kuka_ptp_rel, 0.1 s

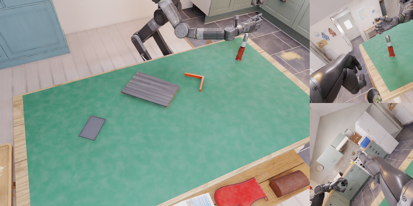R joints 49 9 -28 60 112 -48 8, 607 43 1055, -26 97 4, 96 25 8, 0, tips 64 96 80, 23 81 105, 5 84 111, -13 79 106, -32 68 91. L joints 36 48 -9 90 82 -69 -19, 544 323 999, 16 -34 -93, -82 48 -31, 4, tips 17 -33 106, 18 -61 108, 6 -43 74, -10 -41 66, -21 -39 59. Torso joints 310. Base. Camera 936 -1459 1826, -39 52 -76, 80 60 1

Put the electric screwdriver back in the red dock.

R: PTP_REL {A1 0.04, A2 0.00, A3 -0.04, A4 0.13, A5 -0.10, A6 0.08, A7 0.20}
L: GRIP(3.2)
